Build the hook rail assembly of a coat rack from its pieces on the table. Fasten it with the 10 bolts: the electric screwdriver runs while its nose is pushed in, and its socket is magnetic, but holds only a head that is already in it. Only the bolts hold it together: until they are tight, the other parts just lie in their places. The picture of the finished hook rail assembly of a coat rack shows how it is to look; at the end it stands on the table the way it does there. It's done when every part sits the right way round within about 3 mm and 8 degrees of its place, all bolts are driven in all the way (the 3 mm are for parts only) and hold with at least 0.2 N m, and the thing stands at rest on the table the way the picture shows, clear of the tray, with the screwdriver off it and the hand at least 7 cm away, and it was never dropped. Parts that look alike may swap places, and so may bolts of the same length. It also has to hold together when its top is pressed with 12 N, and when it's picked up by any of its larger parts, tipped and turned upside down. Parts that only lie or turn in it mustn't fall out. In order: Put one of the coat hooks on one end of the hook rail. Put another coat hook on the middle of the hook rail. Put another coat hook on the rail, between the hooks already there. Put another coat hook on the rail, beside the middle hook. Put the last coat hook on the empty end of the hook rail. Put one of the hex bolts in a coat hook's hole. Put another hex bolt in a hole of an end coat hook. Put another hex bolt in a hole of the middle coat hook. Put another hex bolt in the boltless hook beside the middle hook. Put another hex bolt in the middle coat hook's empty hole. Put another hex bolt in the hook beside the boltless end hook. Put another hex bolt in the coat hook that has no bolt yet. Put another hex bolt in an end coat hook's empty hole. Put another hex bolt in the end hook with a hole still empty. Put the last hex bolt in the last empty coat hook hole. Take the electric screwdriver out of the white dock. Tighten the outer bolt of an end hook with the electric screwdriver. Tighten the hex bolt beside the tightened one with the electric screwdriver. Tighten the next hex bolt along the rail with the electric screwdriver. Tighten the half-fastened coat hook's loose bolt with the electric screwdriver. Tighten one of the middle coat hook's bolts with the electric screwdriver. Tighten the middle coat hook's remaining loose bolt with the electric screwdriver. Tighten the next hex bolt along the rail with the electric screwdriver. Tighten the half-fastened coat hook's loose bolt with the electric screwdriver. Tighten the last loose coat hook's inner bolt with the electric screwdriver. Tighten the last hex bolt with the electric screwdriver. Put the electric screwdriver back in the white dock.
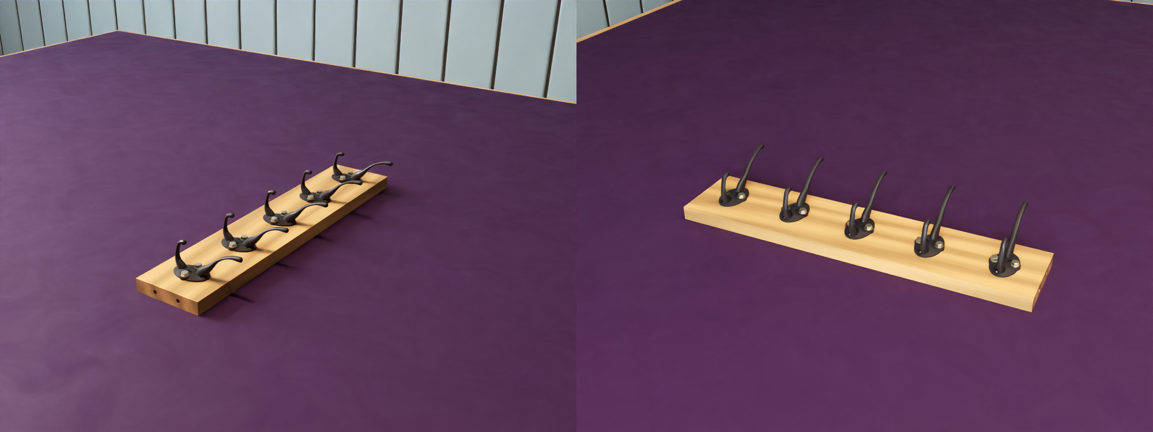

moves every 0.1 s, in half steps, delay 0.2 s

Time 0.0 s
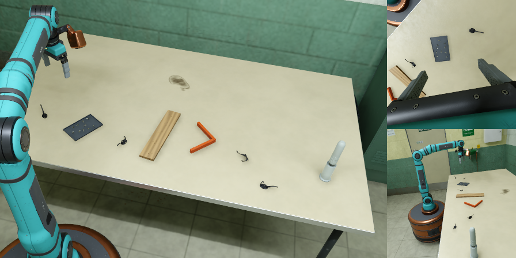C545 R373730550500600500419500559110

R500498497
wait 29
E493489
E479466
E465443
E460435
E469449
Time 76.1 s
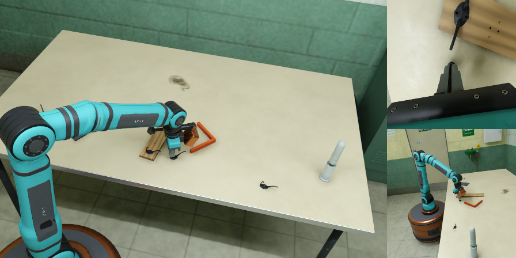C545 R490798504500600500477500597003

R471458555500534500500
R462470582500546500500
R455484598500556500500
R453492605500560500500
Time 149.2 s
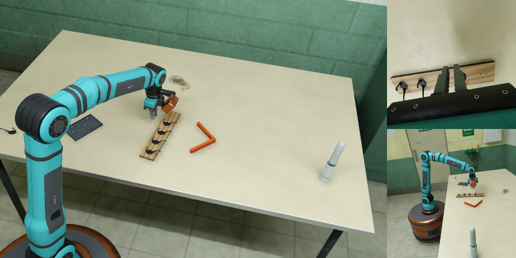C545 R464788551497600500528500596012

R353498481500492500500
R354500482500492500500
R357498482500492500500
R358496484500492500500
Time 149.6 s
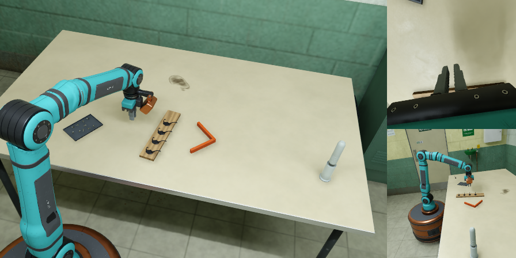C545 R441788548498600500525500597012

R358492485500492500500
R357492484500492500500
R355494483500492500500
R355494481500490502500
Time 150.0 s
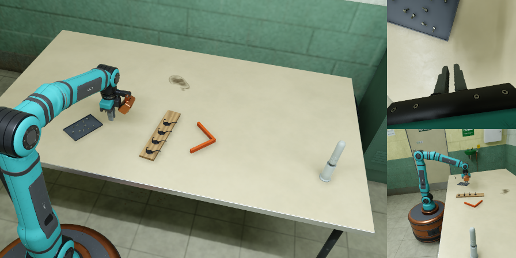C545 R419788545498600500521500598012

R356494481500490502500
R356494482500488502500
R357498481500488500500
R357500479500488500500
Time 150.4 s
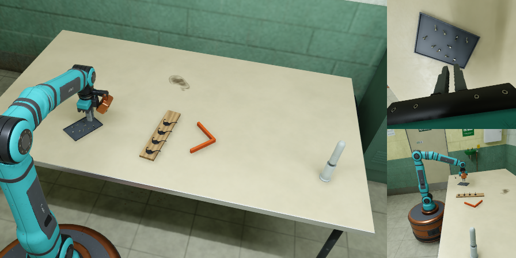C545 R396787543499600500516500599012

R356500479500488502500
R357500479500486502500
R357500480500486502500
R358500480500486502500
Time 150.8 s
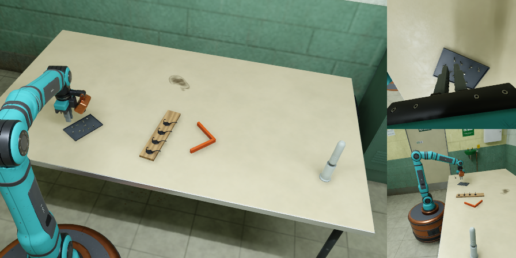C545 R374787540500600500509500600012

R358498479500486502500
R355498480500484502500
R355496482500484502500
R362496483500484502500
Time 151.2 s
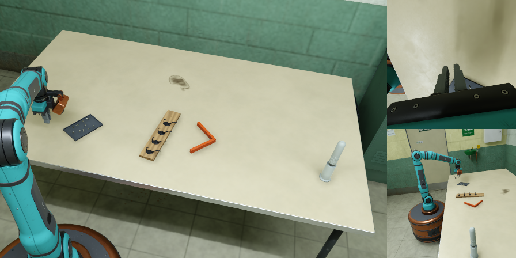C545 R351788537499600500502500600012

R372496484500484502500
R392496486500486502500
R411496489500490502500
R435496491
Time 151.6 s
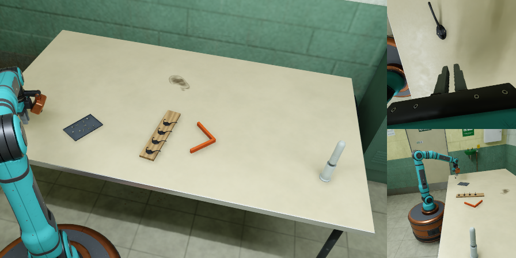C545 R329788534500600500493500600012

R457498492500496502500
R474498495
R488498497
hold
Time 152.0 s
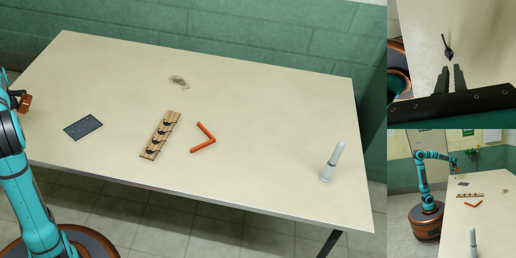C545 R317787533499600500489500599012

hold
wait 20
R500500498
R500502496
R500510496502500498500
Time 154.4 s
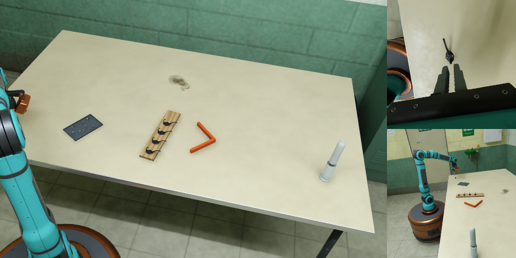C545 R316788533499600500488500599012

R503516494
R503524494502498498500
R502530496
R500532496
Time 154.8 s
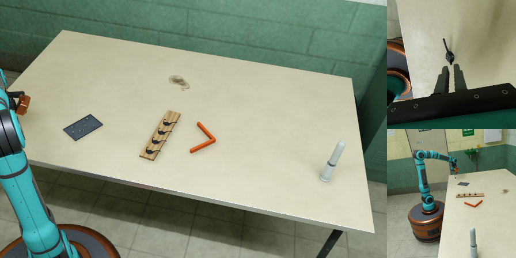C545 R316789533499600501488499599012

R500532498500498500500
R498528498
R500522498
R500516498
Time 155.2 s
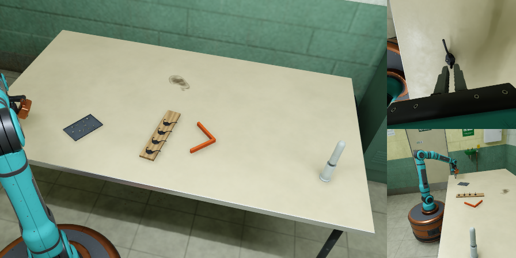C545 R316795532499600501487499599012

R500510498
hold
hold
hold
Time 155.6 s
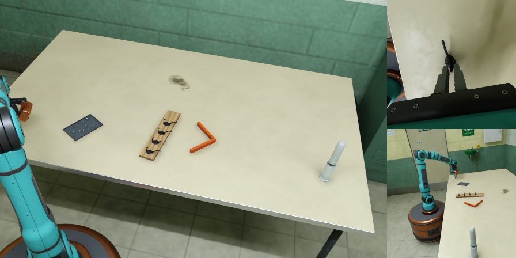C545 R316798532499600501487499599012

R500498498500500500497
R500498498500500500507
R500498498500500500497
R500496498500500500497
hold
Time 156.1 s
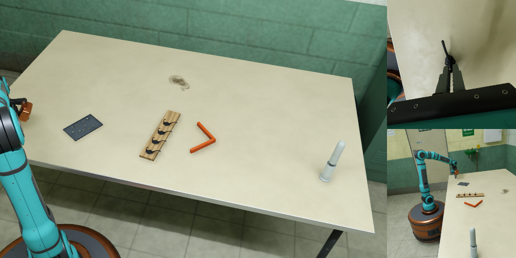C545 R316798532499600500487499599008

hold
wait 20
R501488496
R501474496
R512460500500494500500
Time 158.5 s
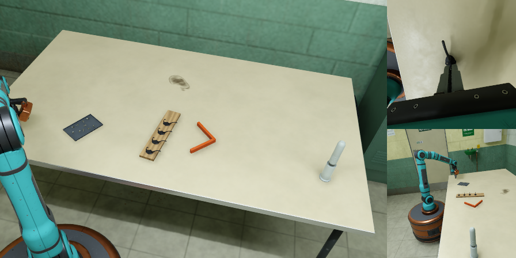C545 R316798532499600500487500599004

R532454504500488500500
R565460511500478500500
R596472519500472500500
R620482524500466498500
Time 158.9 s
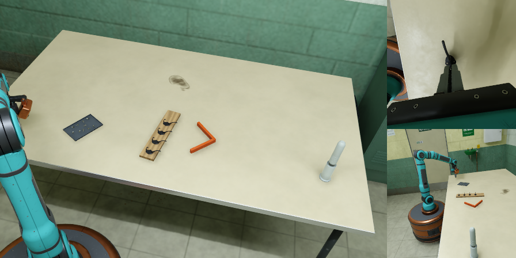C545 R317794533500600500484500599004

R632490526500460498500
R634492524501456498500
R633494523500452500500
R631496523500448500500
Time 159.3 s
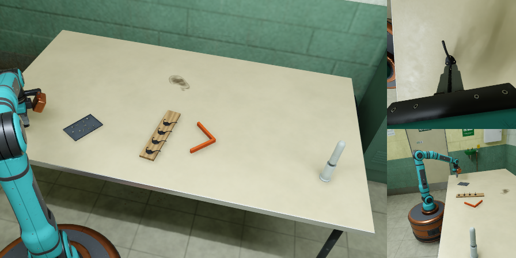C545 R334790536500600500468500595004

R629498522501444498500
R629498521501442498500
R628498522501440498500
R626498522501438498500
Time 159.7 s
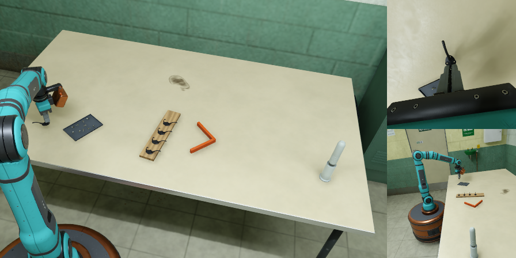C545 R354790540499600500443500582004

R624496524501436499500
R622498523501436499500
R624498523500434500500
R624500522500434500500
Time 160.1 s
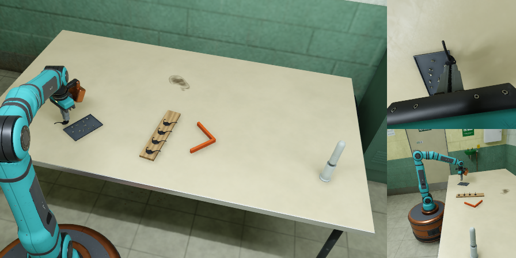C545 R374790544500600500419499559004

R625500523499432498500
R625500523501432497500
R623498523501432498500
R620496522500432500500
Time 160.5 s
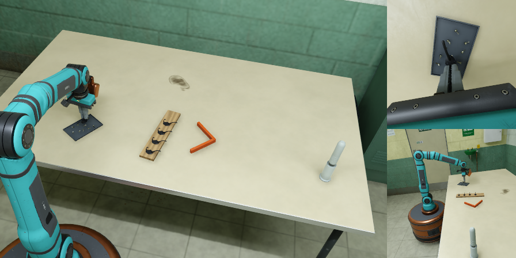C545 R394790548499600500404499527004

R619492523500432500500
R620494522500432500500
R620496522500432498500
R622498522500434498500
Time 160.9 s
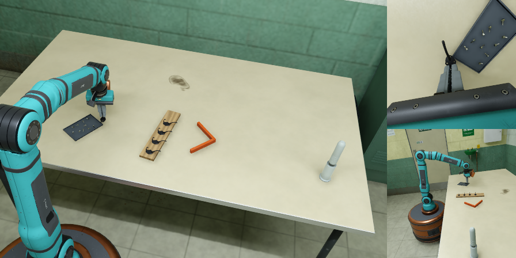C545 R413790552499600500401499490004

R622500523501434498500
R623500525500436500500
R624498524500436500500
R625498523500438500500
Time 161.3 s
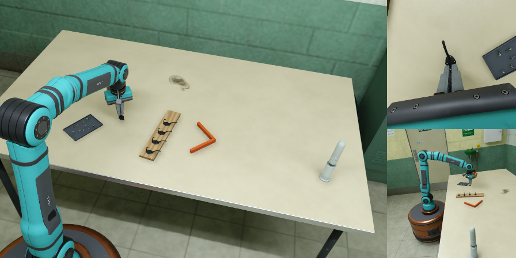C545 R432789556500600500411500454004

R625498523501440498500
R626498524501442499500
R627498523501446499500
R623498522500450500500
